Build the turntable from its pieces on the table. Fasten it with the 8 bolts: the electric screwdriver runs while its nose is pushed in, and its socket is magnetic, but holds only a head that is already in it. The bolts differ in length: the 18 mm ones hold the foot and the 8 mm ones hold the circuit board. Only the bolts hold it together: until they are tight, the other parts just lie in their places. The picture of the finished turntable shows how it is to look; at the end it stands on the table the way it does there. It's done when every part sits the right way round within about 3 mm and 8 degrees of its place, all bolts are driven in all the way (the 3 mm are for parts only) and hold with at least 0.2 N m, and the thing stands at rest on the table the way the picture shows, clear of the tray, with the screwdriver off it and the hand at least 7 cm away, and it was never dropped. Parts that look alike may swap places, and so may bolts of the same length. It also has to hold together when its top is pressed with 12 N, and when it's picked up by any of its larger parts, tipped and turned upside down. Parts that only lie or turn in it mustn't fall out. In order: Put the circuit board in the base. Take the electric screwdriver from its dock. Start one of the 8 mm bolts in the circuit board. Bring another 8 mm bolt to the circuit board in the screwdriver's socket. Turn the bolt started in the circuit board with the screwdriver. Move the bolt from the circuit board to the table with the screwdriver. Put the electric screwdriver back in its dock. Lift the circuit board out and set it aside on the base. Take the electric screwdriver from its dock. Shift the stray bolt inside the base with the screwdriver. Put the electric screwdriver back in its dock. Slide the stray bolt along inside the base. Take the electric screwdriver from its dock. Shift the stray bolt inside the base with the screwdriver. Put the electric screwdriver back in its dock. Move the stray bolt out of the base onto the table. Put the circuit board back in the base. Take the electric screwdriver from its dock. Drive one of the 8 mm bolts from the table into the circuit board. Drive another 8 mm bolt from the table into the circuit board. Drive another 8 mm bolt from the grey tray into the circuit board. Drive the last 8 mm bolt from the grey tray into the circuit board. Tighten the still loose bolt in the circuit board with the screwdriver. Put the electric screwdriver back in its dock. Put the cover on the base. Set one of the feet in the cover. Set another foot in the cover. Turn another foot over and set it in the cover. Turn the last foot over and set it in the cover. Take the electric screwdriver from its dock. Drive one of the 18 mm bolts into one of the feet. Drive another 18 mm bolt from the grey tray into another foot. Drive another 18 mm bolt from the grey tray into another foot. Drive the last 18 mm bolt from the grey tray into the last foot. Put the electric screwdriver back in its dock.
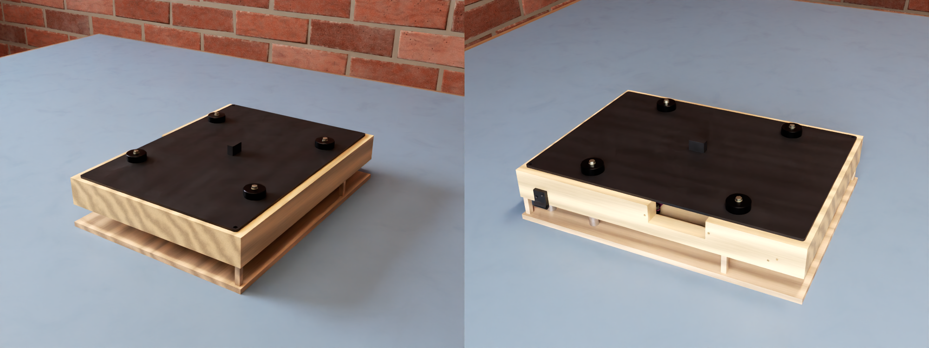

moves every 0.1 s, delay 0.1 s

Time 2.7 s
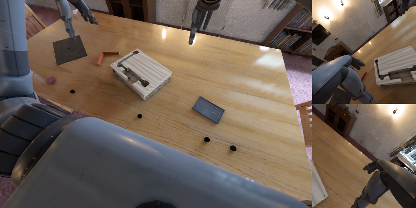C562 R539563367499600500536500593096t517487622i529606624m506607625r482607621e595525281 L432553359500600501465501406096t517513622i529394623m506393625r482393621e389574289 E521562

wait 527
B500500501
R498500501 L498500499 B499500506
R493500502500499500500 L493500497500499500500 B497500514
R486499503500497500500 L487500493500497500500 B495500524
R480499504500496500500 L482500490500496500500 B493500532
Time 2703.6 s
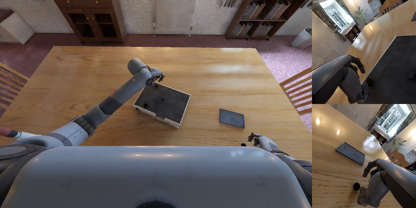C562 R626652267500600504549497587016t518524608i526569609m506544575r487541566e564584173 L501637361503600504429505429016t517476607i526432609m506456575r487459566e424606277 E500562

R500512501
R500516502
R500517501
R499514500
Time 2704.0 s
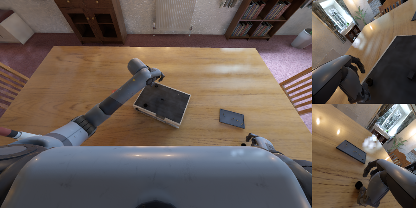C562 R626657268500600504549497587016t518524608i526569609m506544575r487541566e564586174 L501637361503600504429505429016t517476607i526432609m506456575r487459566e424606277 E500562

R500510500
R501507500
R500504500
R500502500
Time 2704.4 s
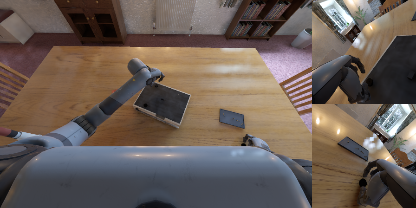C562 R626662268500600504549497587016t518524608i526569609m506544575r487541566e564588176 L501637361503600504429505429016t517476607i526432609m506456575r487459566e424606277 E500562

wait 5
Rt499499500
R500499500
R500497500
hold
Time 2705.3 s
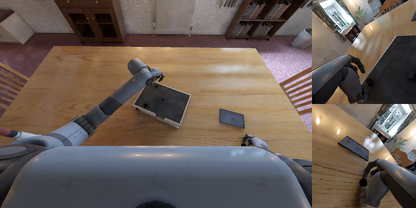C562 R626662268500600504549497587016t517524607i526569609m506544575r487541566e564588176 L501637361503600504429505429016t517476607i526432609m506456575r487459566e424606277 E500562

hold
hold
Rt501500500
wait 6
R499499500t500503500i500497500
Rt500505500i500495500
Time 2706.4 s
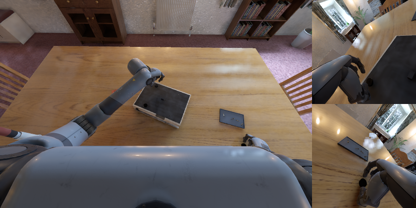C562 R626661268500600504549497587016t518524607i526568609m506544575r487541566e564588176 L501637361503600504429505429016t517476607i526432609m506456575r487459566e424606277 E500562

hold
Ri500496500
Rt500502500
Rt500499500i500499500
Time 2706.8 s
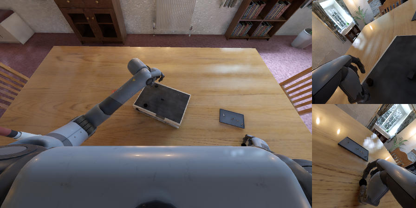C562 R626661268500600504549497587009t518528608i525563609m506544575r487541566e564588176 L501637361503600504429505429016t517476607i526432609m506456575r487459566e424606277 E500562

Ri500499499m500500499r500500499
Rm500500498r500500498
Rt500501500i500498500m500500497
Ri500498500r500500498
Rm500500498
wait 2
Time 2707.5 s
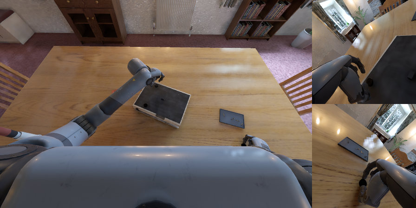C562 R626661268500600504549497587009t518527607i525562609m506544571r487541564e564588176 L501637361503600504429505429016t517476607i526432609m506456575r487459566e424606277 E500562

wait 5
Rt500500499
hold
hold
R500498499
R500496499
R500495500t500501500
R499495501
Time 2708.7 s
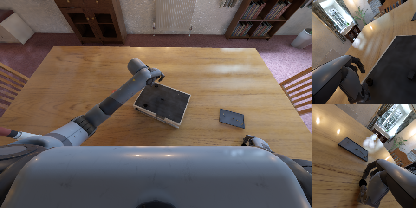C562 R626660267500600504549497587009t518527607i525562609m506544571r487541564e564587175 L501637361503600504429505429016t517476607i526432609m506456575r487459566e424606277 E500562

hold
R500498500i500498499
hold
hold
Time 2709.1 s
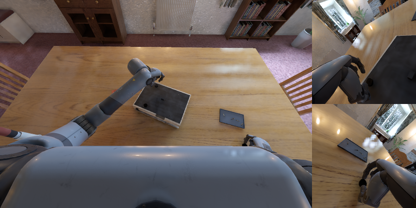C562 R625659267500600504549497587009t518528607i525562609m506544571r487541564e564587175 L501637361503600504429505429016t517476607i526432609m506456575r487459566e424606277 E500562

hold
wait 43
Lt500501500i500498500
R500497500 L498499499499500498500t500502500
R500493500 L496497497497499495500
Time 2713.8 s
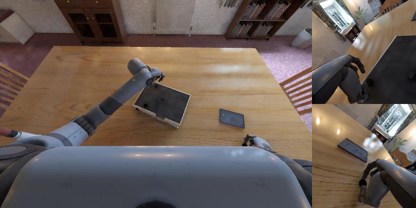C562 R625659267500600504549497587009t518528607i525562609m506544571r487541564e564586175 L500637361504600503429505429017t517477607i526430609m506456575r487459566e423606277 E500562

R497487502499501500500 L491495495495497489500
R492482505498502502500 L486493492493495483500
R485482513496503505500 L482490489491494478500
R480485522494504507500 L478489488490493475500
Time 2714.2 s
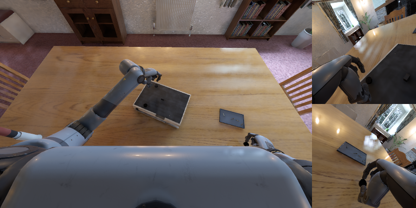C562 R622652270496600501552501586009t518528607i525562609m506544571r487541563e564587175 L496633358528596494437514424019t517478607i526430609m506456575r487459566e419609269 E500562

R476488528493504509500 L478490488491493474500e491510467
R473490530492505510500 L479491488491493473500
R471491532492506511500 L480491487492493472500
R469492532492506511500 L481491486493493473500
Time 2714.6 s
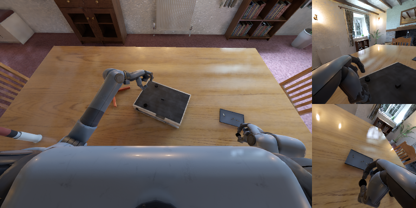C562 R609647283481598490557519580009t518528607i525562609m506544571r487541563e570597185 L487628352565575488454526415019t517478607i526430609m506456575r487459566e416613254 E500562

R466492530492505512500 L480493485493493472500
R464490526493505512500 L481494485494493472500
R460489524493506512500 L481494484495493472500
R458491522493506512500 L480493483496493472500
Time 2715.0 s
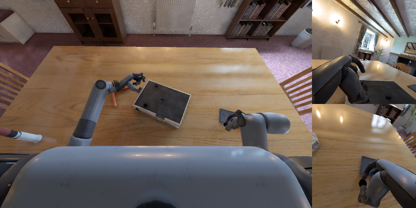C562 R592643295463591482559538572009t518528607i525562609m506544571r487541563e576606199 L479623345591541492477533409019t517478607i526430609m506456575r487459566e419616240 E500562

R457492521493505512500 L481494484497494473500
R456492520494505512500 L484495486498495476500
R455492520494506513500 L489497490498496481500
R454492519494506513500e489513529 L493498495499497487500
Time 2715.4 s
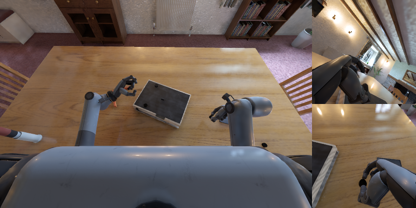C562 R572639303445580478556555562009t518528607i525561608m506544571r487541563e573614213 L471620340600506500498535406019t517478607i526430609m506456575r487459566e428618230 E500562

R453492517495505513500e496507523 L497499498499499493500e503500498
R453492514495505513500t500501500e497505519
R454492513495506513500e498505517
R453491514496506513500e502503516
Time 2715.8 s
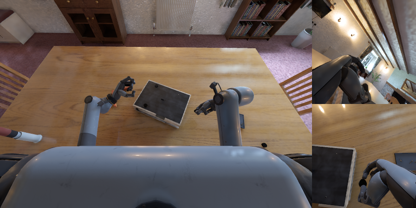C562 R550635310429566477548570552008t517528608i525561608m506544571r487541563e571617223 L470619339600500501501534406019t517478607i526430609m506456575r487459566e429618229 E500562

R453492515496506513500e503503516
R454493517497506513500e501503517
R455493518497506514500e496503517
R456492517497506514500e496502516
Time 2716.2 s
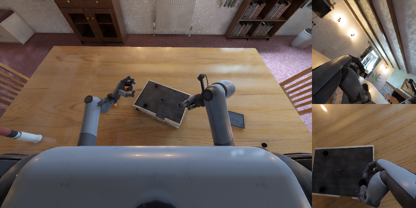C562 R529631317415549480538582544008t517528608i525561608m506544571r487541563e571618231 L471619339600500501501534406019t517478607i526430609m506456575r487459566e429618229 E500562

R456491518498506514500i500498500e500501516
R457491518498506514500e496502516
R458491518498507514500e496502515 L500500500
R458492517498507514500i500498499e493502513
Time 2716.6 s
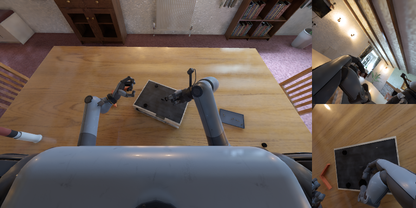C562 R509626325405530487523590537008t517528608i525561609m506544571r487541563e570619238 L470619339600500501501534406019t517478607i526430609m506456575r487459566e429618229 E500562

R458494517499506513500e495500512
R458495518500506513500e496500513
R461495518500506513500e497500513
R464493517500506513500e496500513
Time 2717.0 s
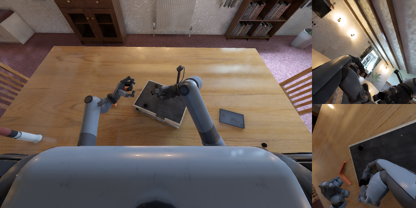C562 R490622333401510495508594534008t517528608i525561609m506544571r487541563e568619245 L470619339600500501501534406019t517478607i526430609m506456575r487459566e429618229 E500562

R473494513500505510500e500499511
R482496509500504506500
R492498505500503503500
R498499502
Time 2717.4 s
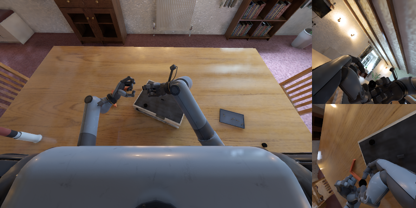C562 R481620338400500500500594533008t517528608i525561609m506544571r487541563e567619248 L470619339600500501501534406019t517478607i526430609m506456575r487459566e429618229 E500562

hold
R501500500501500500500
hold
R500500500
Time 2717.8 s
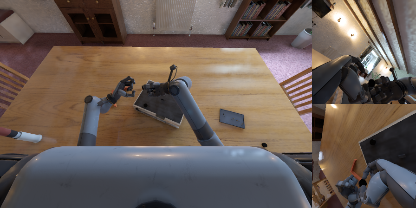C562 R481620338400500500500594534008t517528608i525561609m506544571r487541563e567619248 L470619339600500501501534406019t517478607i526430609m506456575r487459566e429618229 E500562

hold
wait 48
L502501500500498499500
L506501499500495497500e506500493
L512501498500492495500e508500488
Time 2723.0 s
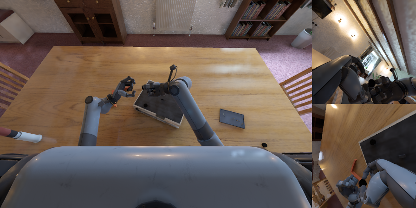C562 R481620338400500500500594534008t517528608i525561609m506544571r487541563e567619248 L472620339600498505505534406019t517478607i526430609m506456575r487459566e430618228 E500562

L517502498500489493500e514500485
L518501498500490493500e514499487
L516499500500494496500e507499493
L511499501500497499500e500500498
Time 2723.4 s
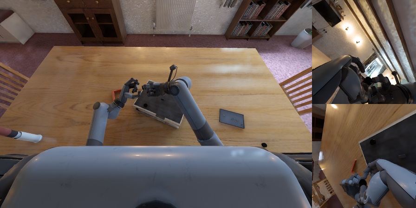C562 R481620338400500500500594534008t517528608i525561609m506544571r487541563e566619248 L479620339598490518520533408019t517478607i526430609m506456575r487459566e435618223 E500562

L506500501e495500500
hold
hold
hold
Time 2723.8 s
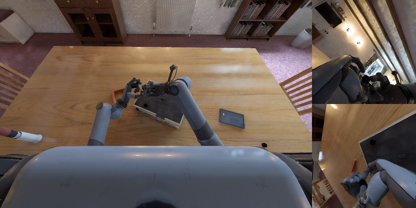C562 R481620338400500500500594534008t517528608i525561609m506544571r487541563e567619248 L480620339598490519521533408019t517478607i526430609m506456575r487459566e434618223 E500562

hold
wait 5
L501500500500500499500e496499501
L502500500t500497500i500502500
Lt500495500i499505500
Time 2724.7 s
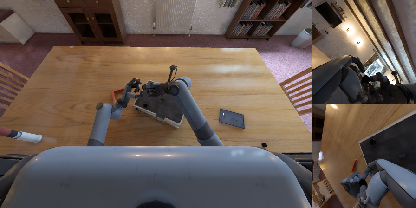C562 R481620338400500500500594534008t517528608i525561609m506544571r487541563e566619248 L481620339598489519521533408019t517478607i526430609m506456575r487459566e433618223 E500562

hold
Li499505500
Lt500498500i499505500
Lt500503500
